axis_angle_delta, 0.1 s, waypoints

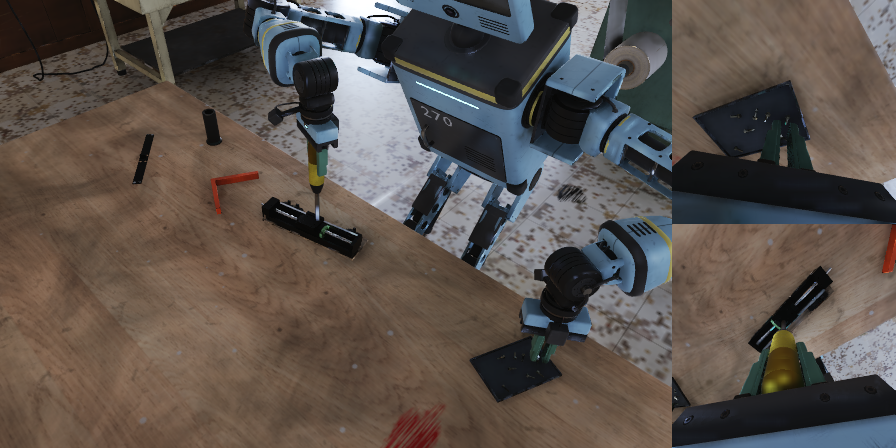R 471 -117 215, 0 0 -100, -34 -94 0, 35. L 426 450 29, 11 8 -99, -53 84 0, 10. Base. Camera 1092 535 879, -53 -50 -68, -70 72 1

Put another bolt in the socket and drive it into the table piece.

right position: -0.1 0.0 -0.4; rotation: 0.05 0.70 -0.71 0.3; gripper: 2.5
left position: 0.0 0.3 -0.6; rotation: -0.14 0.48 -0.87 0.6
base: 0.0 0.1 0.0
